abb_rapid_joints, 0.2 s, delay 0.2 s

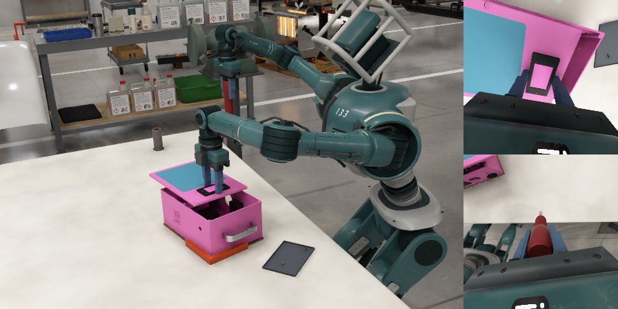R joints 125 62 -96 96 -70 112 7, 418 -341 326, 2 2 -100, 50 -87 -1, 34. L joints 105 21 -100 86 -76 86 -85, 496 67 171, 2 0 -100, -53 85 -1, 48. Torso joints 302. Base. Camera 506 1468 833, -5 -93 -38, -100 7 -5
T_ROB_R: MoveAbsJ [125.4,62.1,-95.9,95.8,-70.3,111.5,7.0], vmax, fine, tool0;
T_ROB_R: g_MoveTo 34.0;
T_ROB_L: MoveAbsJ [105.3,21.3,-100.3,85.6,-76.5,86.3,-85.3], vmax, fine, tool0;
T_ROB_L: g_MoveTo 47.9;
Set_torso [302.0];
Set_base [0.0,0.0,0.0];

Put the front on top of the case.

T_ROB_R: MoveAbsJ [125.6,62.0,-95.9,95.8,-70.4,111.7,7.2], vmax, fine, tool0;
T_ROB_R: g_MoveTo 0.3;
T_ROB_L: MoveAbsJ [105.4,30.7,-101.1,97.8,-77.9,85.2,-82.6], vmax, fine, tool0;
T_ROB_L: g_MoveTo 38.0;
